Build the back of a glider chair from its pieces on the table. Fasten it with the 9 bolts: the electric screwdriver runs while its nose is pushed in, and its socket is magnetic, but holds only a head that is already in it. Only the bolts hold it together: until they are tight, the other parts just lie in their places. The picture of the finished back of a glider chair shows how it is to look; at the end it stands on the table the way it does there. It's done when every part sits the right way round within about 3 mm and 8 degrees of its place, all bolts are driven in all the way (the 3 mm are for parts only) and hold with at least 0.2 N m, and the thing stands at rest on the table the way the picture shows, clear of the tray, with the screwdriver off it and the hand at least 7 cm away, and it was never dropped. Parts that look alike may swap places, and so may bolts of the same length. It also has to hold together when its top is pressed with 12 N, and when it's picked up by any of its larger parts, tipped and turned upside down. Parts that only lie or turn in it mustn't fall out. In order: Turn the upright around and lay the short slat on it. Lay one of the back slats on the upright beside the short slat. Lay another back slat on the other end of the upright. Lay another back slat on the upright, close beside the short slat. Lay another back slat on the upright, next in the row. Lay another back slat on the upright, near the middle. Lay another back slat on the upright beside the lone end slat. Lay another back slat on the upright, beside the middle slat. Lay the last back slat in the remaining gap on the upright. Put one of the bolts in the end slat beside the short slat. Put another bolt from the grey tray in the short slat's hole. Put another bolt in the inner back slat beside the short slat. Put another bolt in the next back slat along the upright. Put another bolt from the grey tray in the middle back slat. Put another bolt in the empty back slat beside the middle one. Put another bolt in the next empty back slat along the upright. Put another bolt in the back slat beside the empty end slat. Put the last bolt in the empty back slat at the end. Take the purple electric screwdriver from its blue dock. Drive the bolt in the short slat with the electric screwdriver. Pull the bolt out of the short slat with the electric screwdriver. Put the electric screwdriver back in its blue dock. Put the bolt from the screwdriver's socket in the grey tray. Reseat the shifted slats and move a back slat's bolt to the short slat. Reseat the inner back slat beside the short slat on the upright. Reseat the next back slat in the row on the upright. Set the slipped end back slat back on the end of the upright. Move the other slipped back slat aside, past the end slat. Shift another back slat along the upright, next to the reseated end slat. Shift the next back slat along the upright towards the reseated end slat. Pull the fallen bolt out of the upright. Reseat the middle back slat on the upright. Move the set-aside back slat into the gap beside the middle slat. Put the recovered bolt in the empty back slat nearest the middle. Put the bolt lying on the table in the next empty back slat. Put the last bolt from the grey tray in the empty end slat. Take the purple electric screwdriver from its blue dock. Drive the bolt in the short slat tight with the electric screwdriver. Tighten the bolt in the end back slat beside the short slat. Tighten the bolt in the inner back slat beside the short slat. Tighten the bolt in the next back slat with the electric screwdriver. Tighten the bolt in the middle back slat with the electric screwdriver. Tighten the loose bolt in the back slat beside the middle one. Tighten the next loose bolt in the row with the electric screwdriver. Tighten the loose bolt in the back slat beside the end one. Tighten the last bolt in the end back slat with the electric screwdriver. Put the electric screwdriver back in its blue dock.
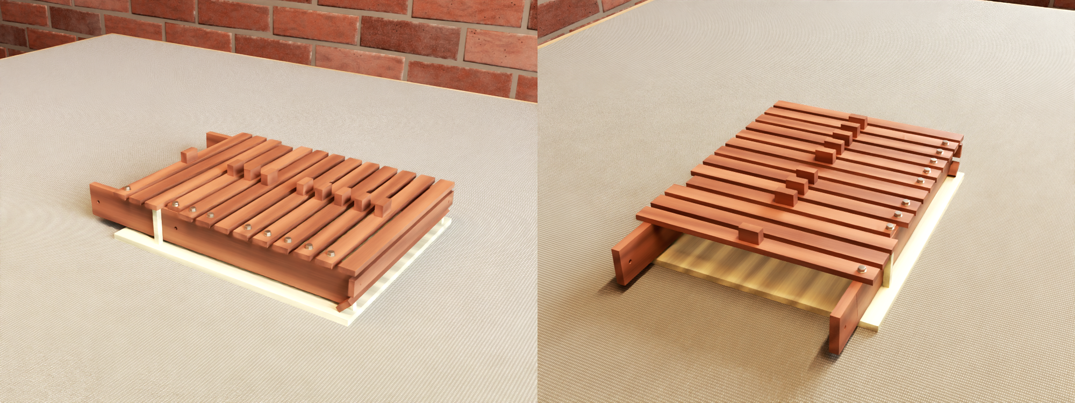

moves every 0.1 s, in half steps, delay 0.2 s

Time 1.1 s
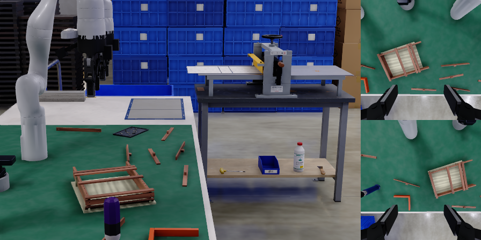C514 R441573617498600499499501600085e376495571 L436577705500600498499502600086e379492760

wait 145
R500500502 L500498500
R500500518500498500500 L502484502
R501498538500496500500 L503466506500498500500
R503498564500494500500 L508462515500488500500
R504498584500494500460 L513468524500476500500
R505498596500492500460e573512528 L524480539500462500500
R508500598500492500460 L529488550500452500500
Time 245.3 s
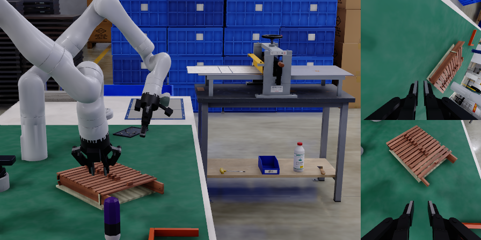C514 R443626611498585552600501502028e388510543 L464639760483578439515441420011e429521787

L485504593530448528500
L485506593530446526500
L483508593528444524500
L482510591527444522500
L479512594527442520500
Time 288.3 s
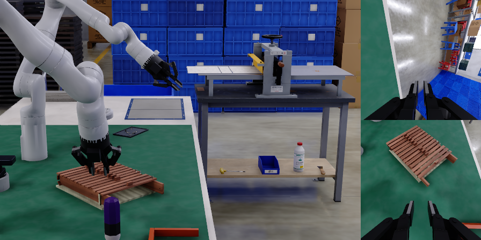C514 R443626611498585552600501502028e388510542 L497601795573567486568427505011e372514829

L450544594477448523500
L446548592477448523500
L445550584477448523500
L441554583477444523500
L438560577477444523500
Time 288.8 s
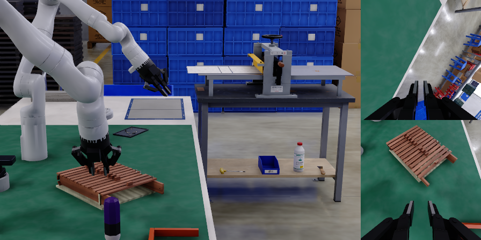C514 R443626611498585552600501502028e388510543 L484613820560580502567448553011e368510826

L437562571479444523500
L434562566479442523500
L433560556479442523500
L430560548479442523500e531508504
L433560542479442523500
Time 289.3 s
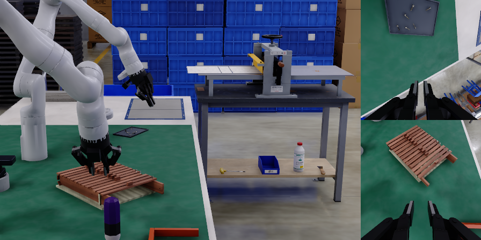C514 R443626611498585552600501502028e388510543 L469627838541591510540473588011e371511825

L434560535479440525500
L433562527479442525500
L436560521481444525500
L445558514485452522500
L460548504488462518500
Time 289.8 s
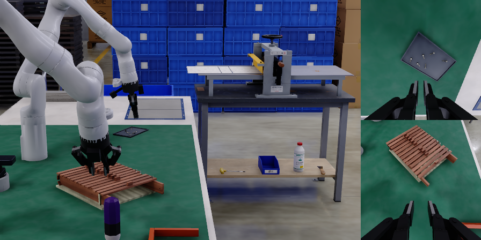C514 R443626611498585552600501502028e388510543 L451643849515599506490496599011e379515829

L474538500493476511500
L488528500497488506500
L496516499
L498508500
hold
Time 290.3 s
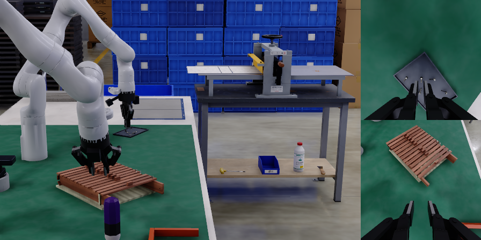C514 R443626611498585552600501502028e388510543 L441656851501600498460502592011e386522834

hold
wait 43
L498504498
L494514497
L492522497
L494522497
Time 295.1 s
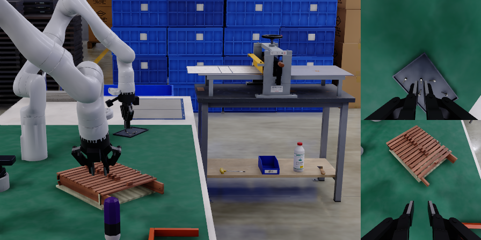C514 R443626611498585552600501502028e388510543 L441657851500600498460502592011e386522835

L495516497
L497514496
L498510500500498500500
L498508500
hold
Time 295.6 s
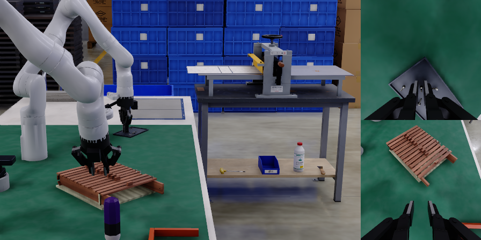C514 R443626611498585552600501502028e388510543 L439661850500600498461502592011e387524836

hold
L500504500500500500495
L500504500500500500495
L500504500500500500495
L500504500500500500494
L500502500
